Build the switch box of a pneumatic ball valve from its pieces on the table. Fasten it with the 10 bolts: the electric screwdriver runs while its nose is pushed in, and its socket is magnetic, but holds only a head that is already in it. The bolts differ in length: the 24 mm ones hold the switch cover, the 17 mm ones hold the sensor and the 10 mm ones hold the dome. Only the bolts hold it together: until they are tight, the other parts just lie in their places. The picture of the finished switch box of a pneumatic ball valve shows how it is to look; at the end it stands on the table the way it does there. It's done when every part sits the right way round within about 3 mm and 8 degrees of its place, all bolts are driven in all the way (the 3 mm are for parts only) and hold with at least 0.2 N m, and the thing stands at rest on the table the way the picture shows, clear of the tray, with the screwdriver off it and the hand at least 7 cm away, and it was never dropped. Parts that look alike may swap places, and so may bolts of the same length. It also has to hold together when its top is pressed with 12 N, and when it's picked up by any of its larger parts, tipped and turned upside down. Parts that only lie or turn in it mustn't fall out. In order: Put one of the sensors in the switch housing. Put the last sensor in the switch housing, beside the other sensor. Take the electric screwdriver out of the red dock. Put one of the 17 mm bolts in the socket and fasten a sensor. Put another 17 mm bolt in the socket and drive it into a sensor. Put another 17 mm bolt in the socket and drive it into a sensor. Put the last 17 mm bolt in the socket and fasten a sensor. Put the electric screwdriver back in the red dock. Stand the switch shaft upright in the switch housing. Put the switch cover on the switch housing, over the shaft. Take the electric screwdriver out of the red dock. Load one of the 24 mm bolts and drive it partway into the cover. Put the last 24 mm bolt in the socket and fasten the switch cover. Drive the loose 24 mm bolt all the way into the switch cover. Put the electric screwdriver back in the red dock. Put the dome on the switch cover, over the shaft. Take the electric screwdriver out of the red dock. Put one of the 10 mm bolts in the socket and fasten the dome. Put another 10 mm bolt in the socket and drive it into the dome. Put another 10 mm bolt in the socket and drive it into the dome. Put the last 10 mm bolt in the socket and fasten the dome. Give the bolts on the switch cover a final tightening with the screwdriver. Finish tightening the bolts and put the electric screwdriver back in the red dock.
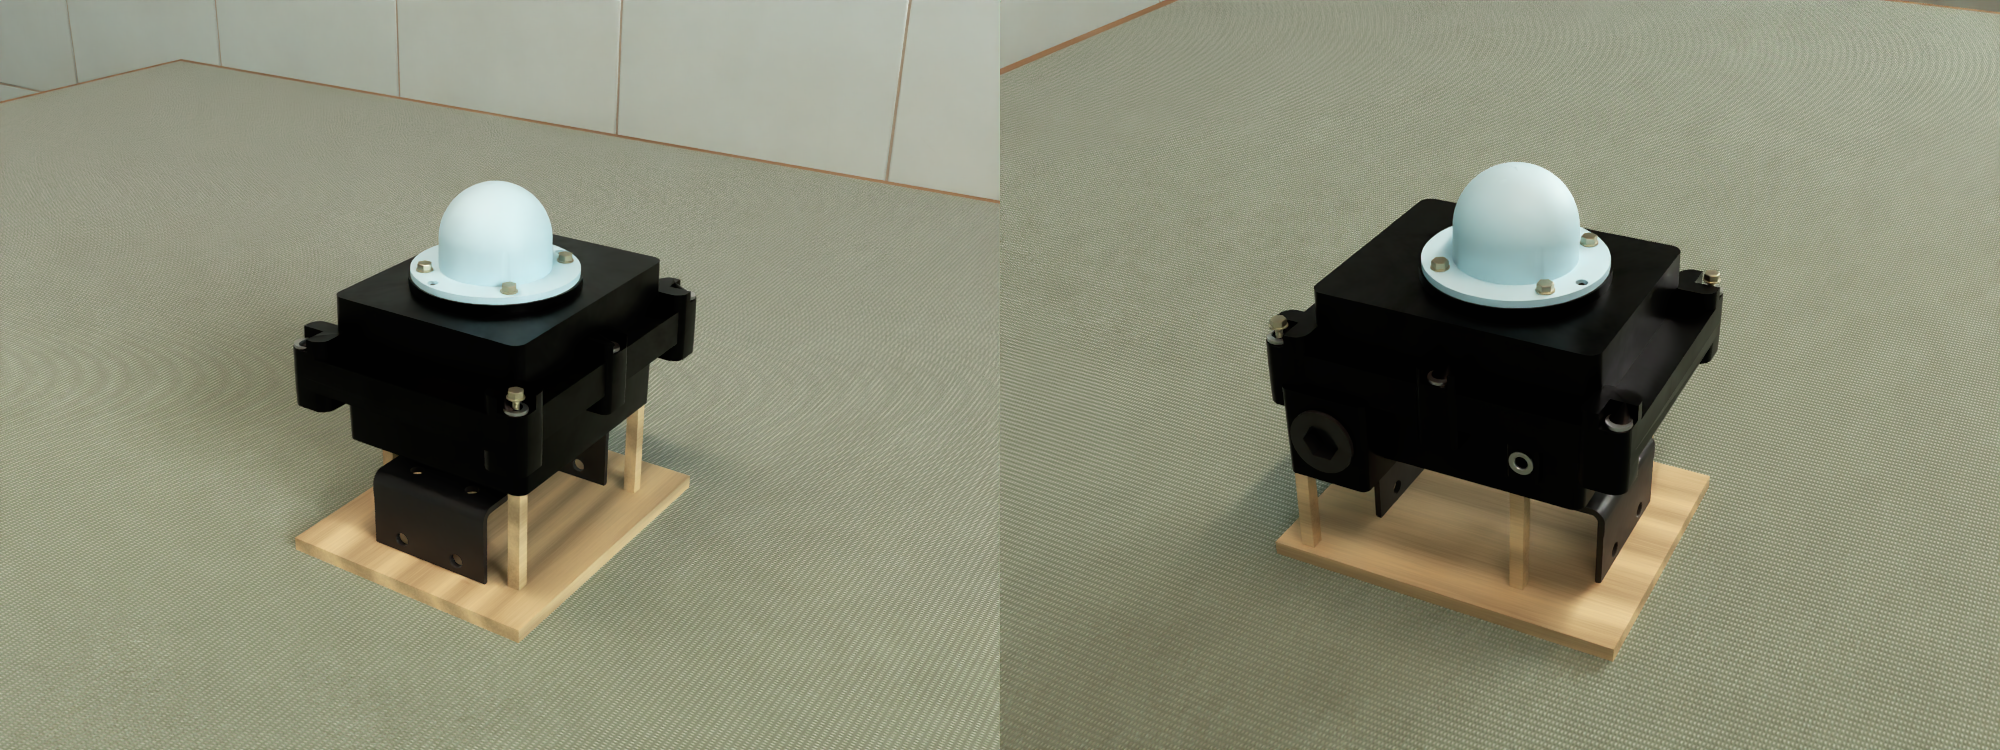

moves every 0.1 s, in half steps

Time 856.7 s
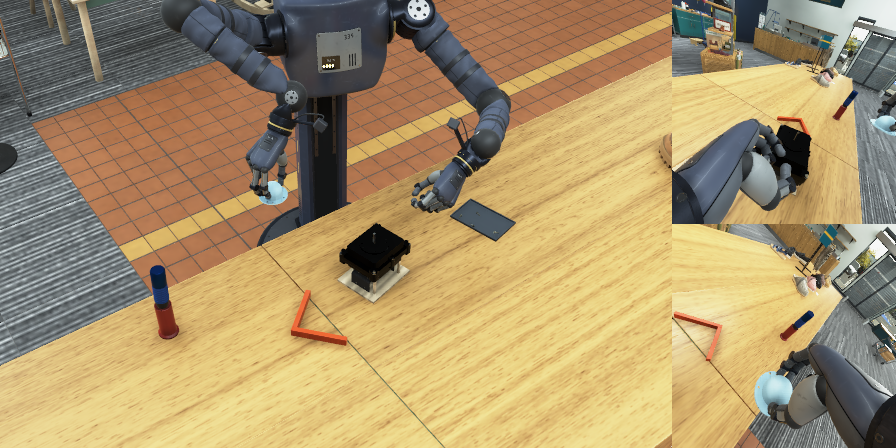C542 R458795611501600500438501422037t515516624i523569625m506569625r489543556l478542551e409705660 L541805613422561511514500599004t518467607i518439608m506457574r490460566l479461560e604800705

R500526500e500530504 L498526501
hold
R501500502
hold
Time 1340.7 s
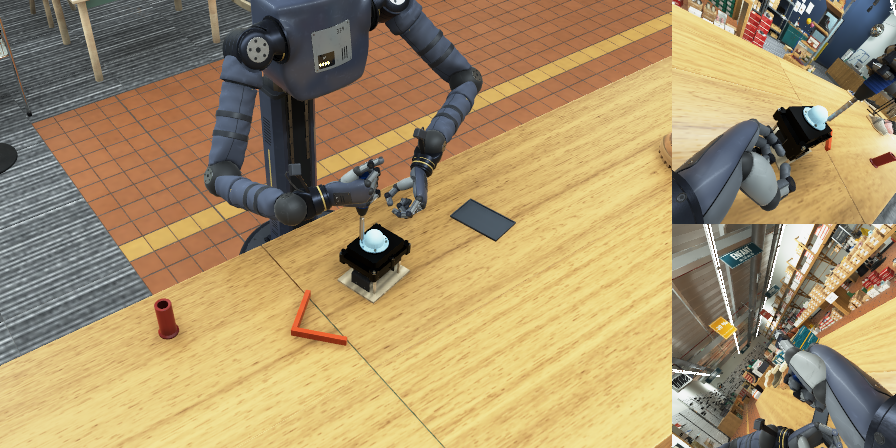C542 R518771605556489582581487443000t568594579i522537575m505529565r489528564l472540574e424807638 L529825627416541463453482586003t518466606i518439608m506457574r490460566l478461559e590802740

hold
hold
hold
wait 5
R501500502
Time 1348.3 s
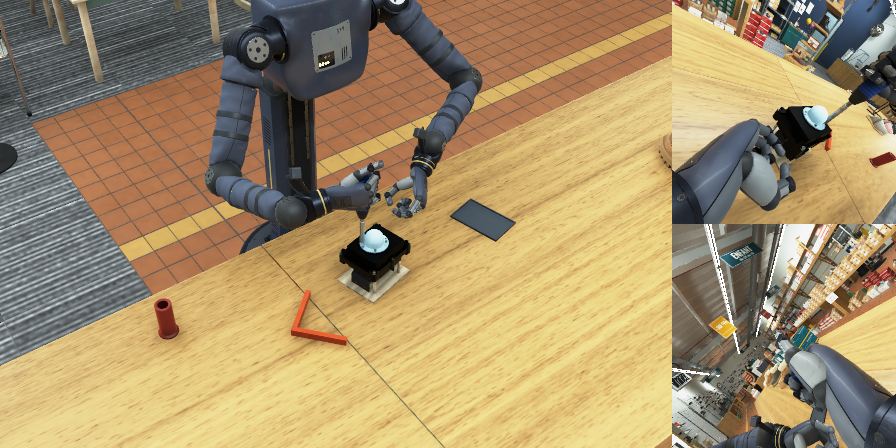C542 R518774606556490582581486443000t568594579i522537575m505529565r489528564l472540574e425808639 L529825627416541463453482587003t518466606i518439608m506457574r490460566l478461559e590802740

R504516503
R504514503
R503514501
R502514499
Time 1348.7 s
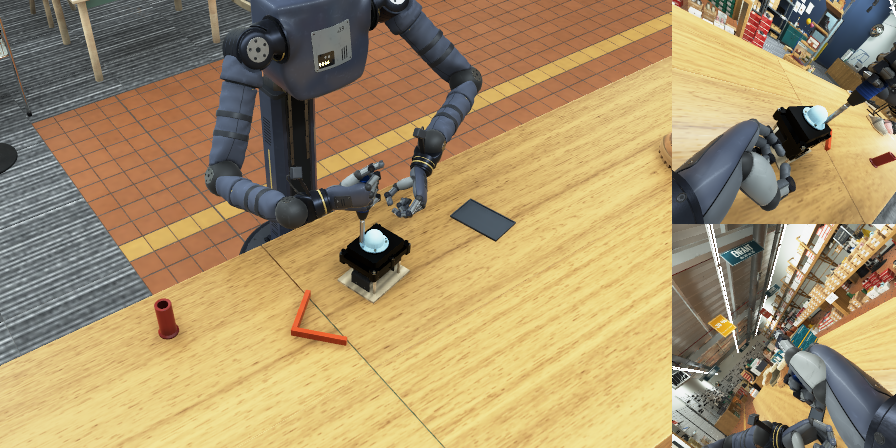C542 R519775607556492582581486443000t568594579i522537575m506529565r489528564l472540574e424809639 L529825628416541463453482587003t518466606i518439608m506457574r490460566l478461559e590802740

R502514499
hold
R501514497
hold
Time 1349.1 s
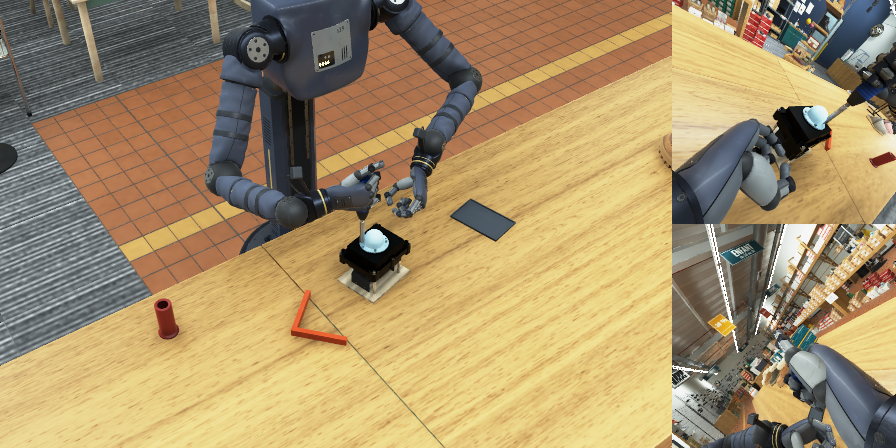C542 R519775607556492582581486443000t568594579i522537575m506529565r489528564l472540574e424809639 L529825628416541463453482587003t518466606i518439608m506457574r490460566l478461559e590802740

hold
Re517518516
R501516497 Le502496499
R502516499
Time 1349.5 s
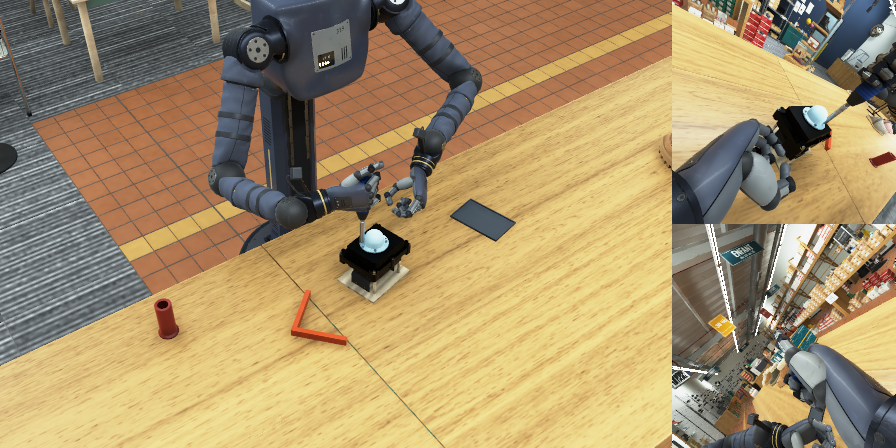C542 R519775607556492582581486443000t568594579i522537575m506529565r489528564l472540574e426810640 L529825628416541463453482587003t518466606i518439608m506457574r490460566l478461559e590801740

hold
R501516497
R501518497
hold
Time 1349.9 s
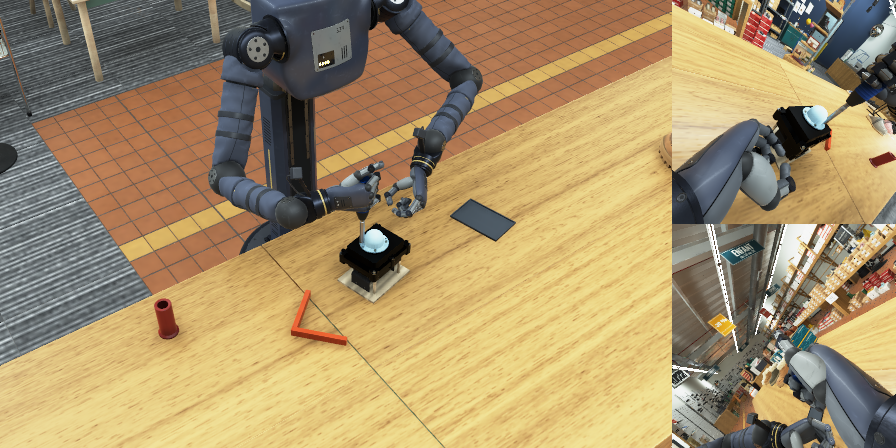C542 R519776607556492582581485443000t568594579i522537575m506529565r489528564l472540574e426810640 L529825628416541463453482587003t518466606i518439608m506457574r490460566l478461559e590801740

hold
R503516496
hold
R501516497
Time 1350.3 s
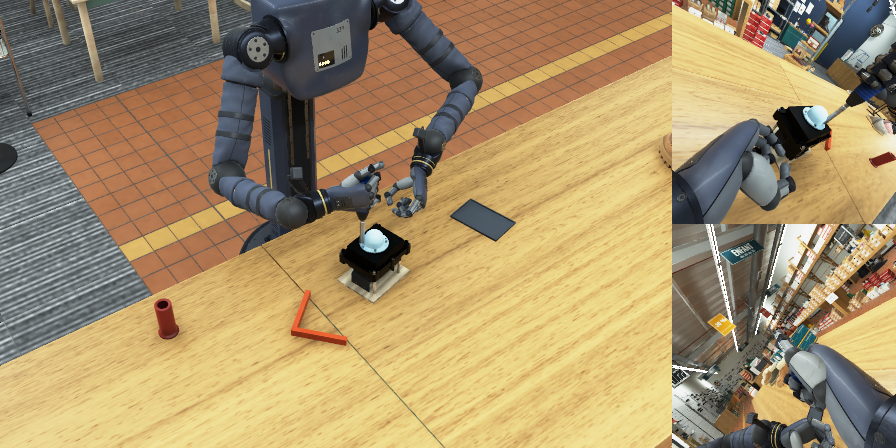C542 R519776607556493582581486443000t568594579i522537575m506529565r489528564l472540574e427810640 L529825628416541463453482587003t518466606i518439608m506457574r490460566l478461559e590801740

R501516497
hold
hold
hold
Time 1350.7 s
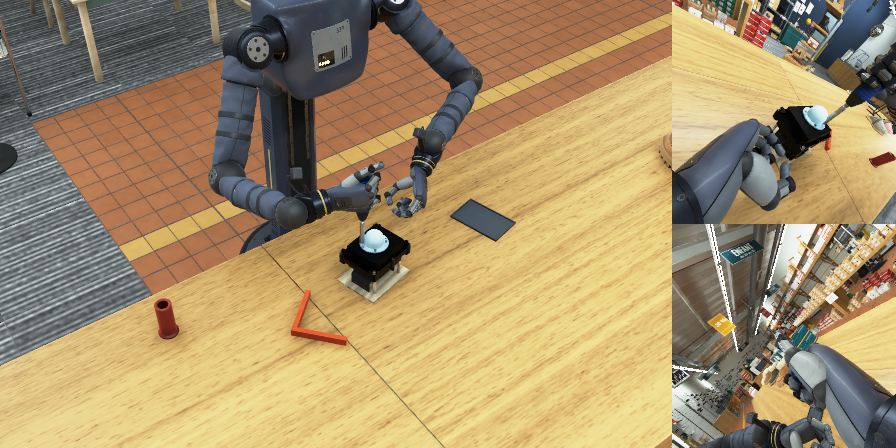C542 R519776607556492582581486443000t568594579i522537575m506529565r489528564l472540574e427810641 L529825628416541463453482587003t518466606i518439608m506457574r490460566l478461559e590801740

R501516497
hold
hold
hold
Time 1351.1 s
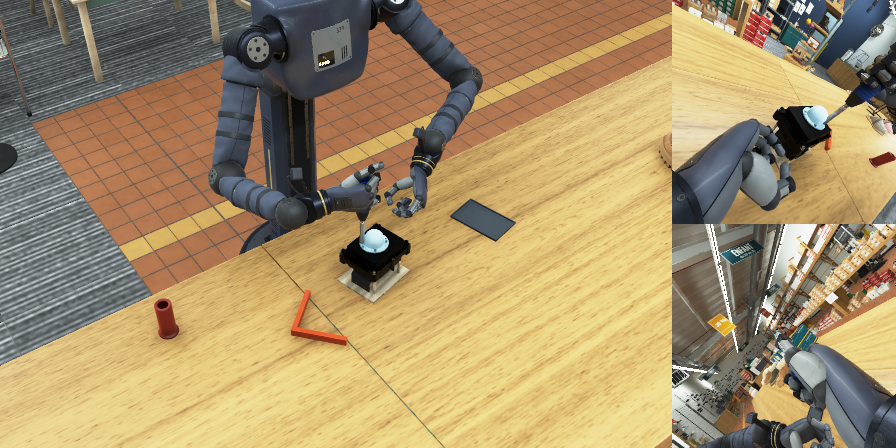C542 R519776607556492582581486443000t568594579i522537575m506529565r489528564l472540574e427810641 L529825628416541463453482587003t518466606i518439608m506457574r490460566l478461559e590801740

hold
Ri500500495r500501495l500500497
R501516497506502499500
hold
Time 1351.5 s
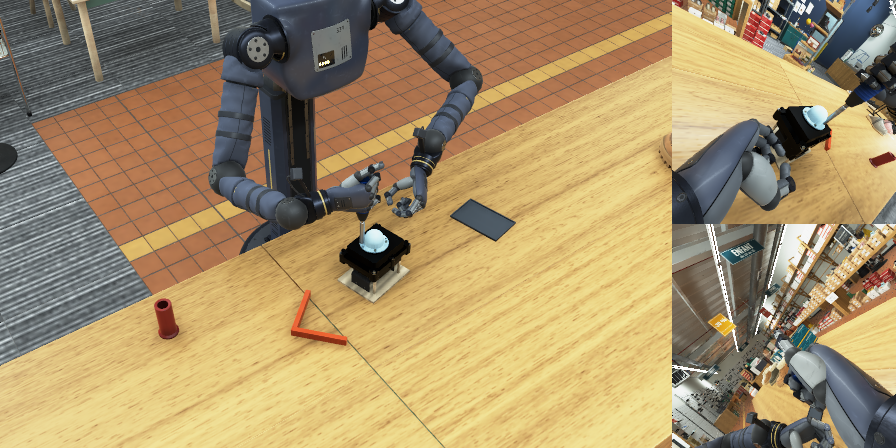C542 R519776607556492582581486443000t568594579i522537575m506529565r489528564l472540574e427810641 L529825628416541463453482587003t518466606i518439608m506457574r490460566l478461559e590801740

hold
hold
hold
hold
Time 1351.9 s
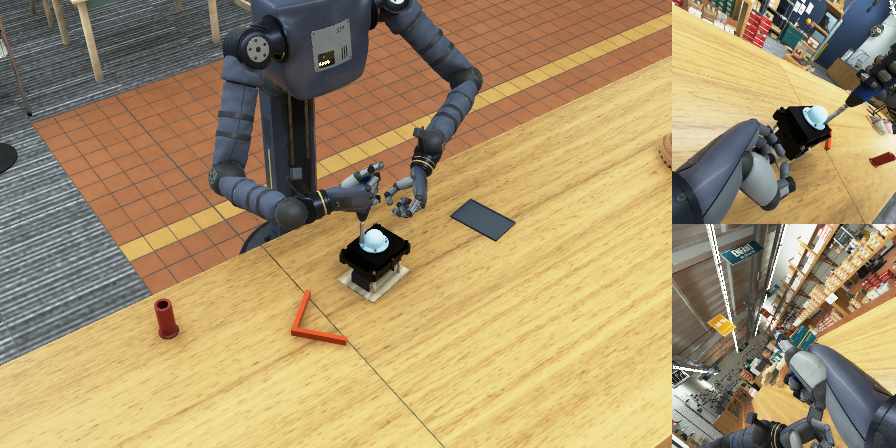C542 R519776607556492582581485443000t568594579i522537575m506529565r489528564l472540574e427810641 L529825628416541463453482587003t518466606i518439608m506457574r490460566l478461559e590801740

hold
hold
hold
R500512496
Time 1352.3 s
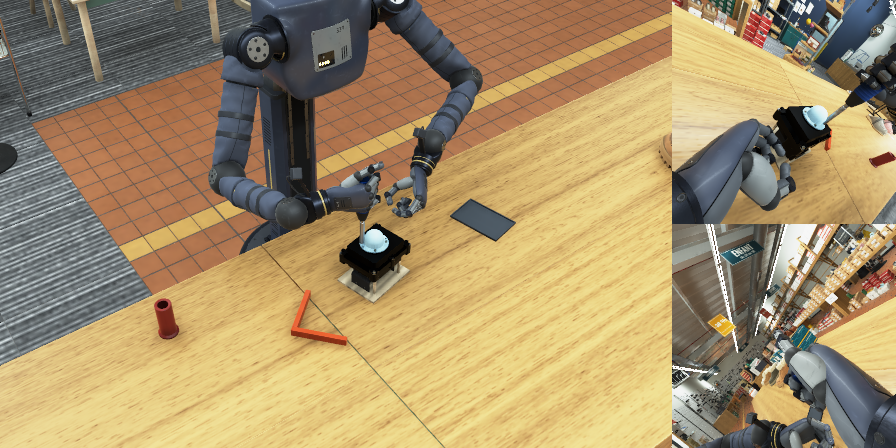C542 R519776607556492582581485443000t568594579i522537575m506529565r489528564l472540574e426810641 L529825628416541463453482587003t518466606i518439608m506457574r490460566l478461559e590801740

R498506492
R496492491
R495476494
R496474497
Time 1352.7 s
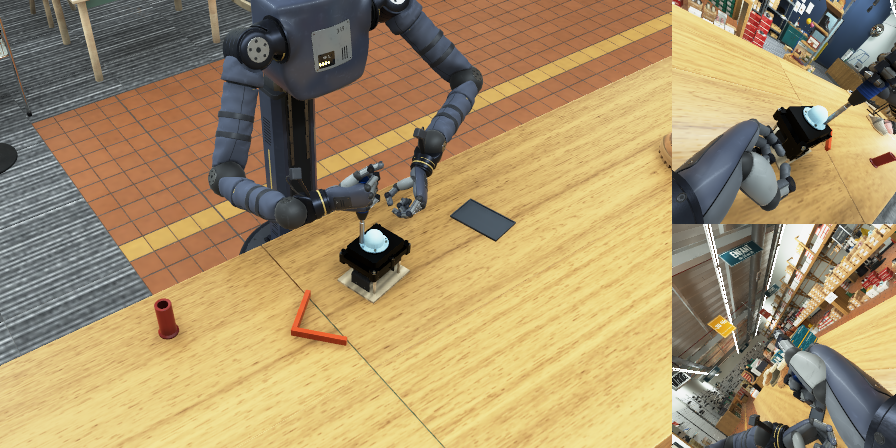C542 R518774605556490582581487443000t568594579i522537574m505529565r489528564l472540574e426810640 L529825627416541463453482586003t518466606i518439608m506457574r490460566l478461559e590801740

R497474499m500502494
hold
hold
hold
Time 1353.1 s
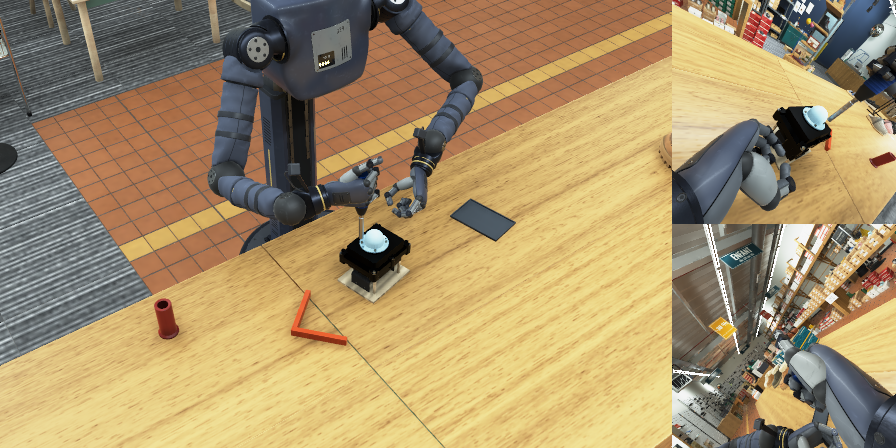C542 R518771605556489582581487443000t568594579i522537574m505529565r489528564l472540574e426809639 L529825627416541463453482587003t518466606i518439608m506457574r490460566l478461559e590801740

hold
R499498503
hold
hold
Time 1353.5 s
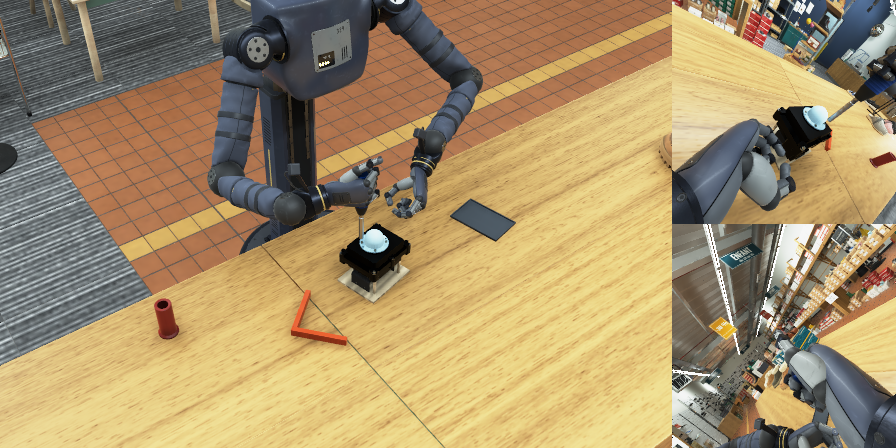C542 R518771605556489582581487443000t568594579i522537574m505529565r489528564l472540574e426809639 L529825627416541463453482586003t518466606i518439608m506457574r490460566l478461559e590801740

hold
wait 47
R500488500
R499470498
R504456485500500500500
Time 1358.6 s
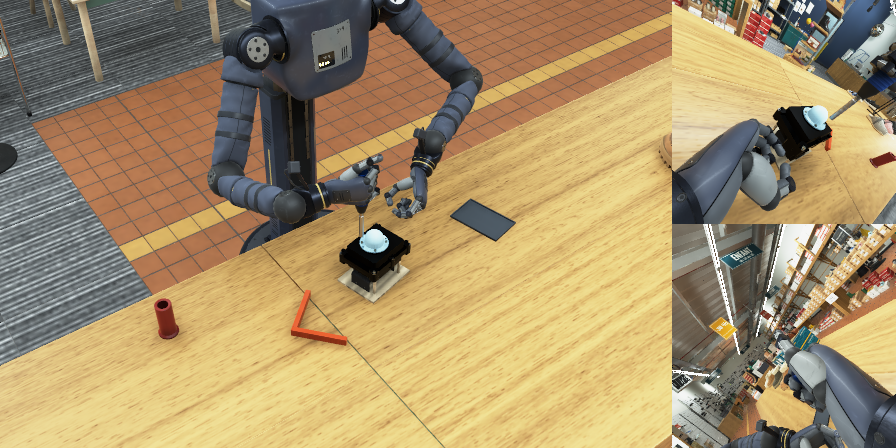C542 R518768605556489582581487443000t568594579i522537574m505529565r489528564l472540574e426808638 L529825627416541463453482586003t518466606i518439608m506457574r490460566l478461559e590801740

R512452459503502501500
R522468434505504502500
R526500419508504503500
R527534421508502503500
